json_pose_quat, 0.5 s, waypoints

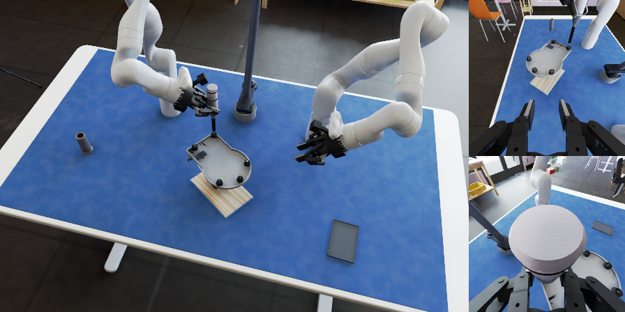R 313 -56 358, -38 67 -64, 87 49 1, 35. L 418 270 350, 0 -72 -70, -100 0 0, 39. Camera 1166 220 1309, -57 -13 -81, -24 97 2
{"right": {"position": [0.313, -0.056, 0.358], "rotation": [0.367, -0.453, -0.783, -0.218], "gripper": 0.035}, "left": {"position": [0.418, 0.270, 0.350], "rotation": [0.276, 0.651, -0.651, 0.275], "gripper": 0.039}}

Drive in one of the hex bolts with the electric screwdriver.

{"right": {"position": [0.307, -0.059, 0.355], "rotation": [0.368, -0.452, -0.783, -0.215], "gripper": 0.000}, "left": {"rotation": [0.275, 0.652, -0.651, 0.275]}}
